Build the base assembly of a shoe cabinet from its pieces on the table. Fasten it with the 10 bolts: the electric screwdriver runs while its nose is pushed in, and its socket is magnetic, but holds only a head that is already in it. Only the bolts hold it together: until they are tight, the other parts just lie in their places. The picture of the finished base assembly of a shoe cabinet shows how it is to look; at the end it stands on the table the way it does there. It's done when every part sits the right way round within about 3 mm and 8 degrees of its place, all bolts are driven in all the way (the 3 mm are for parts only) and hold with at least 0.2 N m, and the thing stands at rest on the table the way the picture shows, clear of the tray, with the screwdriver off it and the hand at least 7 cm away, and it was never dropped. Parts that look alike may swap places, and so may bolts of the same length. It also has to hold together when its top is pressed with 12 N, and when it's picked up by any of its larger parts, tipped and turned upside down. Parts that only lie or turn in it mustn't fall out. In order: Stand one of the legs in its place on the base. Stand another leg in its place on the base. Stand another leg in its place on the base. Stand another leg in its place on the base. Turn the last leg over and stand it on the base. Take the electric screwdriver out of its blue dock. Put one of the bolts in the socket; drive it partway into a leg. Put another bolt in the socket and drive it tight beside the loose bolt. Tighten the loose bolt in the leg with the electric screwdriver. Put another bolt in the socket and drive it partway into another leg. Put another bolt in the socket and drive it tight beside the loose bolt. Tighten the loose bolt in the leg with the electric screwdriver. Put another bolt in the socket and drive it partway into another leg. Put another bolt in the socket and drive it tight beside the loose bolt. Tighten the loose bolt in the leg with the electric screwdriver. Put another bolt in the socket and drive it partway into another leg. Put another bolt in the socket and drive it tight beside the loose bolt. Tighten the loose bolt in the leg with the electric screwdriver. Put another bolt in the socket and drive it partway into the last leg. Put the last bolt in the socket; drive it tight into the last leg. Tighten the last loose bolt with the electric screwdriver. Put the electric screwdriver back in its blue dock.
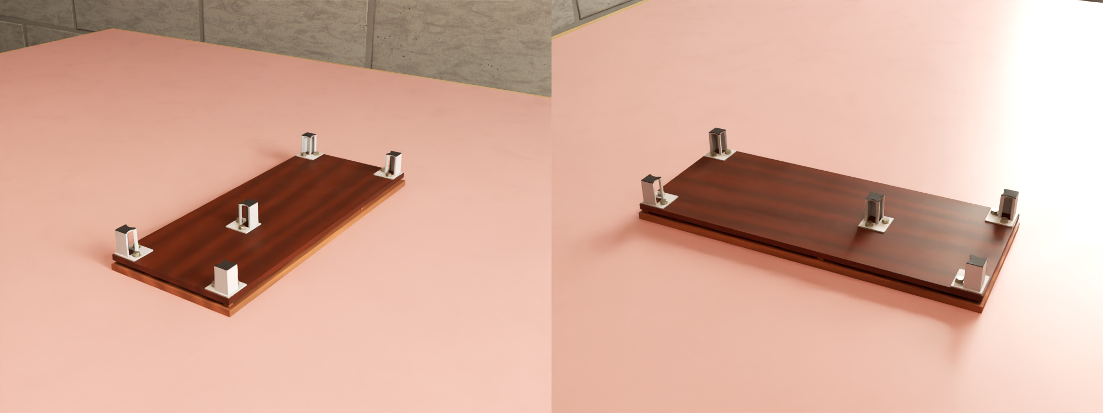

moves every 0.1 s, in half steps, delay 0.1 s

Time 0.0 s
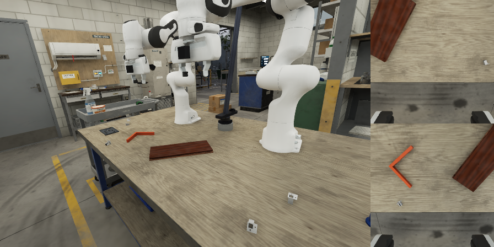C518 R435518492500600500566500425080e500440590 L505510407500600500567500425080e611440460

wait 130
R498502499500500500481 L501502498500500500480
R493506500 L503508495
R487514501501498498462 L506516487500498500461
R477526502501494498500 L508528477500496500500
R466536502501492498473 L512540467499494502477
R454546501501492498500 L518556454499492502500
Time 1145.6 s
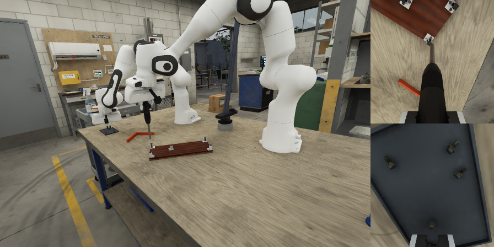C518 R348600566500600500407500464010e429467570 L447546463482596520426500433028e565451447

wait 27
R499508502500502500500
R501518503
R502520501498502499500
hold
R499500502500502500500
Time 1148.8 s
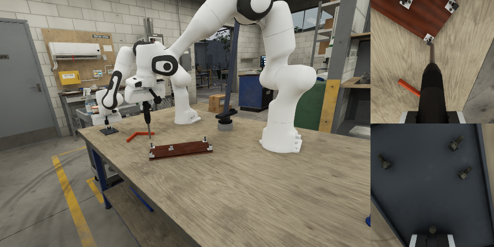C518 R348603567500600499406500466010e427469570 L447546463482596520426500433028e565451447

hold
R500500500
hold
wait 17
R500500500500500500497
R500500500500500500508
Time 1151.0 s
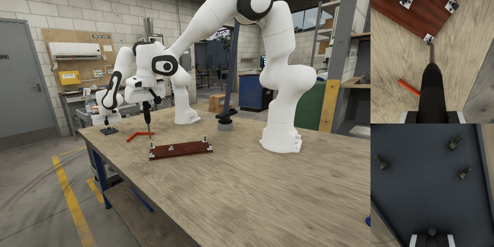C518 R348603567500600500406500466010e427469570 L447546463482596520426500433028e565451447

hold
hold
R500500500500500500497
hold
hold
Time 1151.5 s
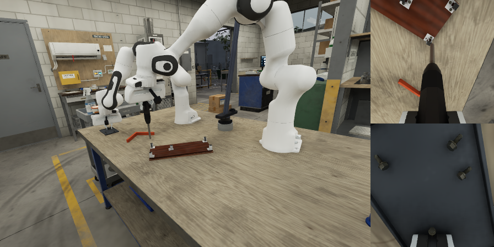C518 R348603567500600500406500466008e427469570 L447546463482596520426500433028e565451447

hold
R500500500500500500504
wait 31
R500502500
hold
hold
hold
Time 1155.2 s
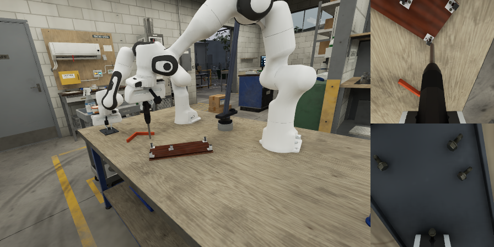C518 R348603567500600500406500466003e427469570 L447546463482596520426500433028e565451447

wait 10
R500500500502500501495
hold
R500500500500500500500
hold
hold
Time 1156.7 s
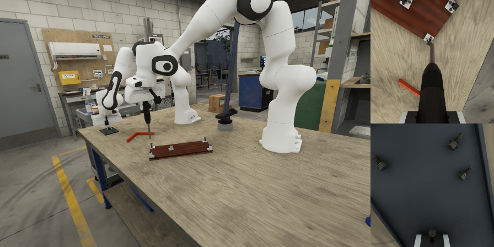C518 R347603567500600500406500466002e427469569 L447546463482596520426500433028e565451447

hold
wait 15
R500494500
R500486500
R505476496498500499500
R515470488497498498500
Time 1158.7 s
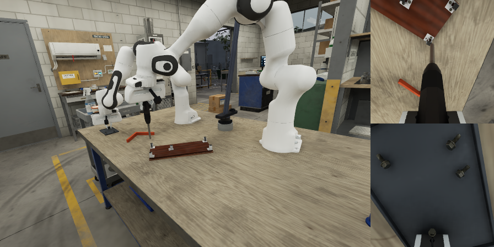C518 R348602567500600500406500466002e428468570 L447546463482596520426500433028e565451447

R527466477492496497500
R542466465488496497500
R558472454483494494500
R573480442478492490500
R582488436476490489500
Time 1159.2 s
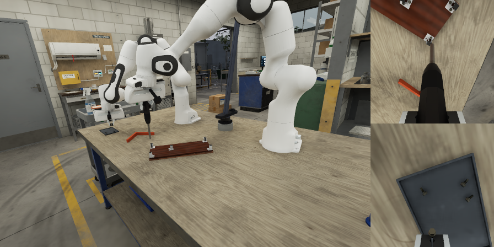C518 R360593557504599487408499462002e437459573 L447546463482596520426500433028e565451447

R586490434476490489500
R587490432475490486500
R585488431475490486500
R586490430475490486500
R587492428477490485500
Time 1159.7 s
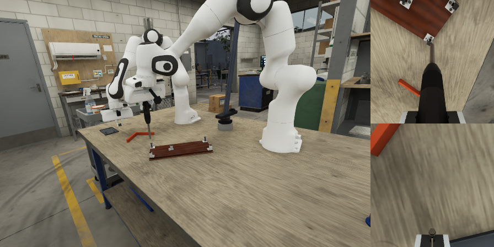C518 R381591541514594470411499455002e443454575 L447546463482596520426500433028e565451447

R589492429477490485500
R591490430477490485500
R591488430477492485500
R591490430477490485500
R588490431477490485500
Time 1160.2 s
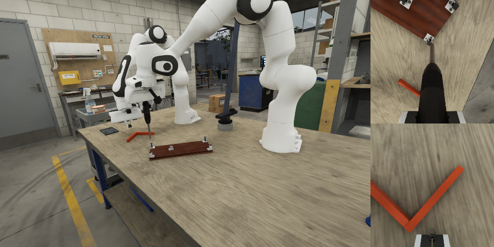C518 R404588523529584453415500448002e449450574 L447546463482596520426500433028e565451447

R585490431475490484500
R585490431476490482500e499502494 L503496499
R587490432478490483500 L510492499500502500500
R588488433478490483500 L522484502500506500500
R588486433478490483500 L538474503500508500500
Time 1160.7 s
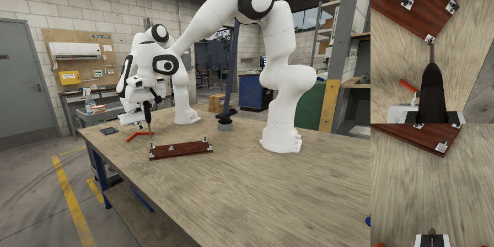C518 R427586505544568441420500440002e451450572 L448545463482596520425500434028e566451448

R588486433479490481500 L553460506500512500500
R590488434479490481500 L569450504498516499500
R588488433479490481500 L578444508498518499500
R587486432479490481500e474520481 L583446508498518499500
R587486432480492483500 L577456507499516497500
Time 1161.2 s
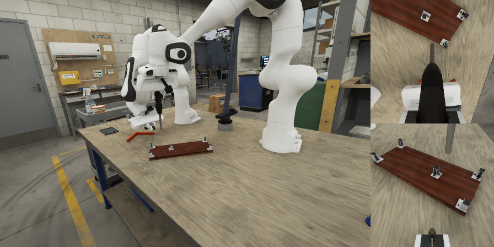C518 R452582487560546435426500432002e448453566 L467533465485596521416499445028e586442454

R584486433480492483500 L561470506499512497500
R580488435482492484500 L543486504499508497500
R574490441485494486500 L525500502501506498500
R566490450490496489500 L514508500501504498500
R550494459 L506510499
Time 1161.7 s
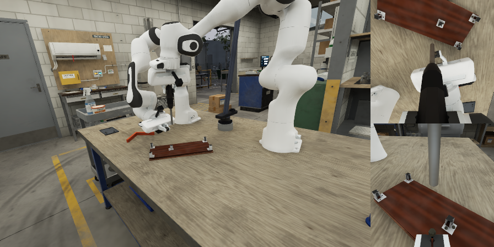C518 R473579471569529434431500428002e442459558 L477530466487597522412500452028e596440457

R534498470498498496500 L502508501
R520502480 L500504500
R512504489
hold
hold
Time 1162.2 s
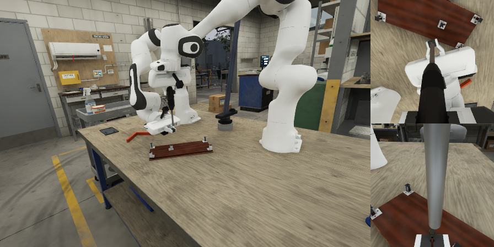C518 R478579466570527434431500427002e442462555 L478531466488597522412500452028e595440457

hold
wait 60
L502506501
L503514502
L505516503
R500498500
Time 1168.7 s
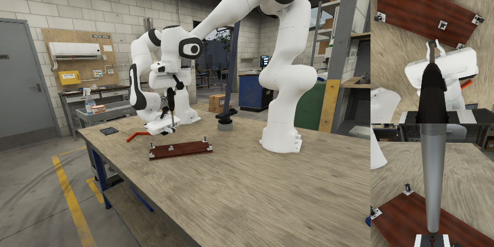C518 R478579466570527434431500427002e442462555 L478533466488597522412500452028e595440457

hold
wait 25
L500500500
L500502500501500503500
L502504501
L500502500
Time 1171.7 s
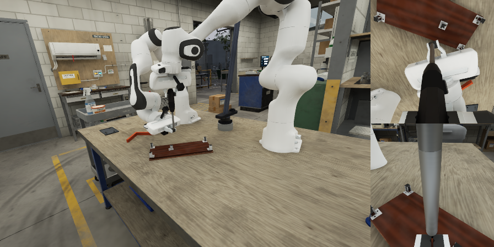C518 R478579466570527434431500427002e442461555 L478534467487597522412499452028e595440457

L500502500
hold
L500502500
L500504500
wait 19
L500502500500492500500
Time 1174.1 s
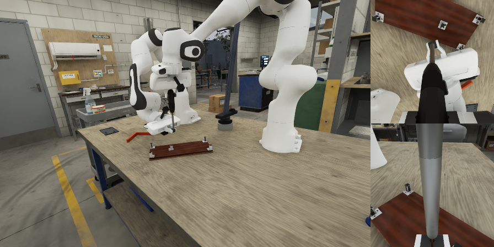C518 R478579466570527434431500427002e442462555 L478535467487596522412499452028e595440457

L500500500500480500500
L502498501500466500500
L502498501500456500500
L500498500500450500500
L498500499500448500500
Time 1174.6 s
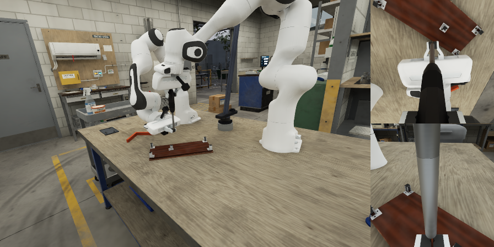C518 R478579466570527434431500427002e442462555 L478535467481596518429499430028e597440458

L499500502501446498500
L502498501501444498500
L500498500500442500500
L500498500500444500500
L499500502500444500500
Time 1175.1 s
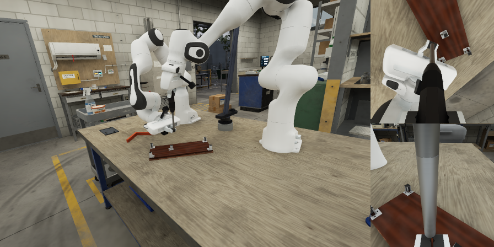C518 R478579466570527434431500427002e442461555 L478535467475597507473500404028e599440460

L500498500502446501500
L500498500500462500500
L500498500500492500500
L500498500500520500500
L500500500500542500500
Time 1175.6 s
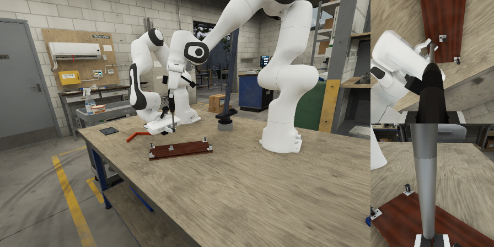C518 R478579466570527434431500427002e442461555 L478535467474596500501501400028e599440462

L500500500500552500500
L500498500500556500500
L500498500500558500500
L500498500500558500500
L500498500500556500500
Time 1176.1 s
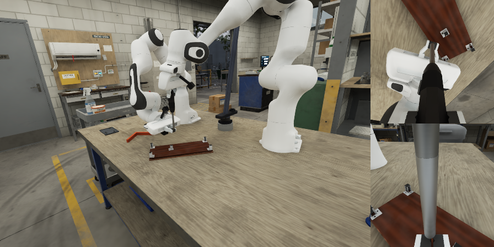C518 R478579466570527434431500427002e442461555 L478535467478597513449500414028e598440459

L500498500499556502500
L500498500499556502500
L501498498500552500500
L500498500500538500500
L500498500500518500500
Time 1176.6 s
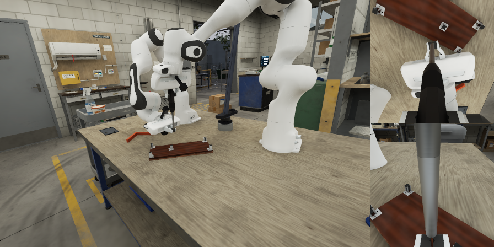C518 R478579466570527434431500427002e442461555 L478535467485597522415499447028e595440457

hold
L498498499500500500500
hold
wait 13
L500498500500502500500
hold
